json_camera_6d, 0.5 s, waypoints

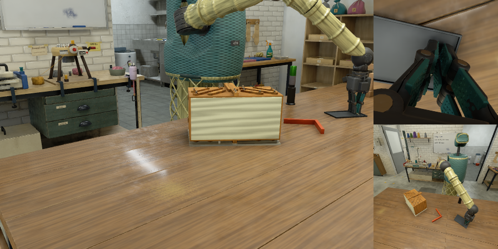R 757 -69 1478, 1 95 30, 100 -3 7, 6. Base. Camera 387, -1 -96 -29
{"arm": {"position": [0.757, -0.069, 1.478], "rotation": [-0.079, -0.303, 0.950, 0.997, -0.030, 0.073], "gripper": 0.006}, "base": [0.000, 0.000, 0.000]}

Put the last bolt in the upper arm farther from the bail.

{"arm": {"position": [0.639, -0.117, 1.401], "rotation": [-0.540, -0.496, 0.680, 0.829, -0.173, 0.532], "gripper": 0.006}, "base": [0.000, 0.000, 0.000]}
